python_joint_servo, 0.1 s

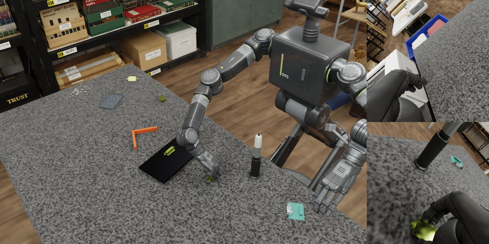R joints 74 8 -94 38 122 -73 -98, 522 -24 17, 0 -1 -100, -48 88 -1, 19, tips 15 25 125, 24 59 125, 6 59 126, -10 42 59, -21 40 54. L joints 60 68 -28 89 69 -85 9, 509 479 315, -1 0 -100, -100 0 1, 96, tips 15 12 123, 21 -106 124, 4 -106 125, -13 -107 122, -28 -104 102. Torso joints 296. Base. Camera 1225 799 1155, -45 -65 -61, -80 60 -5
right.servo_j([1.286, 0.132, -1.639, 0.668, 2.125, -1.277, -1.714])
right.gripper.move(0.019)
right.move_thumb(0.015, 0.025, 0.125)
right.move_index(0.024, 0.059, 0.125)
right.move_middle(0.006, 0.059, 0.126)
right.move_ring(-0.010, 0.042, 0.059)
right.move_little(-0.021, 0.040, 0.054)
left.servo_j([1.050, 1.181, -0.484, 1.553, 1.210, -1.479, 0.161])
left.gripper.move(0.096)
left.move_thumb(0.015, 0.012, 0.123)
left.move_index(0.021, -0.106, 0.124)
left.move_middle(0.004, -0.106, 0.125)
left.move_ring(-0.013, -0.107, 0.122)
left.move_little(-0.028, -0.104, 0.102)
torso.move(0.296)
base.move(0.000, 0.000, 0.000)

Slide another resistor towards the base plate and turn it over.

right.servo_j([1.281, 0.172, -1.625, 0.671, 2.118, -1.301, -1.744])
right.gripper.move(0.005)
right.move_thumb(0.015, 0.031, 0.123)
right.move_index(0.023, 0.057, 0.125)
right.move_middle(0.006, 0.056, 0.124)
right.move_ring(-0.010, 0.041, 0.060)
